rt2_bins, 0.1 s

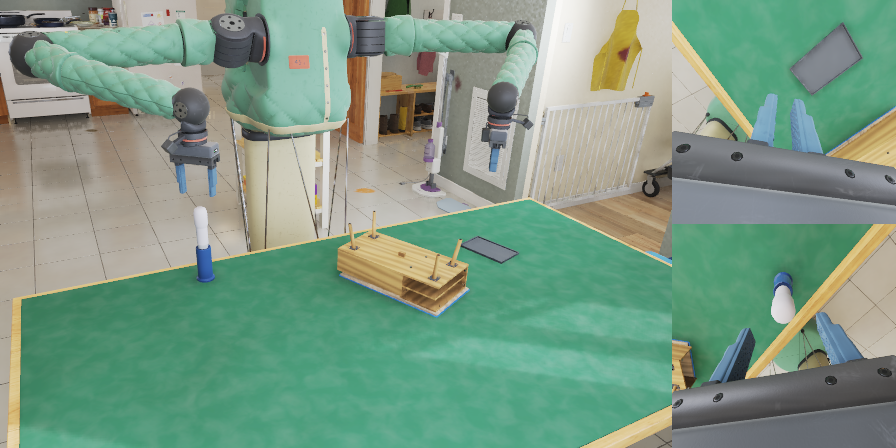R 511 -476 254, 0 0 -100, -65 -76 0, 70. L 615 390 233, 0 0 -100, 78 -63 0, 17. Base. Camera 1829 -773 766, -81 42 -42, 45 89 2

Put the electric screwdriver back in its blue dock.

1 128 128 128 128 128 128 94 128 128 128 128 128 128 216 128 128 128
